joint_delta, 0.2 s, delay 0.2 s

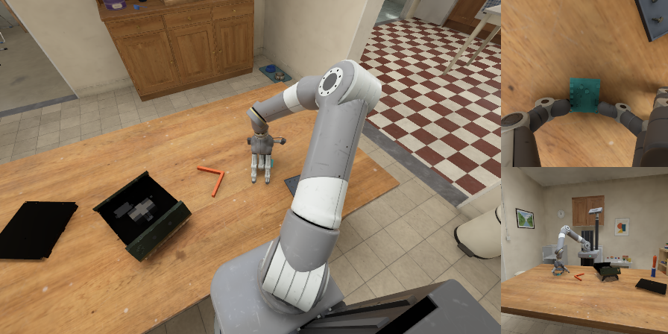R joints 51 50 42 103 -66 60 -143, 560 -208 6, -7 -10 -99, -82 57 0, 42, tips 0 -34 158, 30 120 161, 0 31 160, -30 122 159. Torso joints 680. Base. Camera 8 125 782, 56 -26 -79, -42 -91 0

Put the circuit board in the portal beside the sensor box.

R508479511504514515483483t500505499i500492505m500493498r500490508 B500500500
